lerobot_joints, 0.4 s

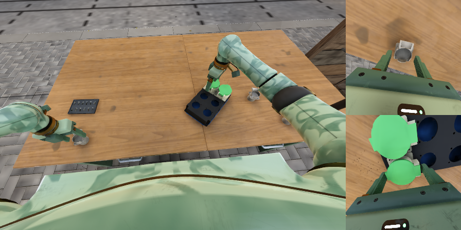R joints 59 31 -50 74 94 -118 -155, 562 -265 83, 0 0 -100, -70 72 0, 93. L joints 35 87 -59 119 92 -76 -111, 325 423 63, 0 0 -100, 20 -98 0, 60. Torso joints 318. Base. Camera 137 -6 574, 45 -4 -89, -9 -100 0
{"right_j1.pos": 59.4, "right_j2.pos": 31.2, "right_j3.pos": -49.8, "right_j4.pos": 73.7, "right_j5.pos": 93.8, "right_j6.pos": -118.1, "right_j7.pos": -155.3, "right_grip.pos": 84, "left_j1.pos": 35.0, "left_j2.pos": 86.6, "left_j3.pos": -59.2, "left_j4.pos": 119.3, "left_j5.pos": 91.8, "left_j6.pos": -75.7, "left_j7.pos": -110.9, "left_grip.pos": 55, "t1.pos": 318.5, "forward.pos": 0.0, "left.pos": 0.0, "turn_left.pos": 0.0}

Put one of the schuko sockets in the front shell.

{"right_j1.pos": 60.3, "right_j2.pos": 31.8, "right_j3.pos": -49.9, "right_j4.pos": 74.8, "right_j5.pos": 95.7, "right_j6.pos": -119.9, "right_j7.pos": -153.7, "right_grip.pos": 84, "left_j1.pos": 34.2, "left_j2.pos": 85.7, "left_j3.pos": -59.8, "left_j4.pos": 118.3, "left_j5.pos": 89.9, "left_j6.pos": -74.0, "left_j7.pos": -111.2, "left_grip.pos": 55, "t1.pos": 318.5, "forward.pos": 0.0, "left.pos": 0.0, "turn_left.pos": 0.0}
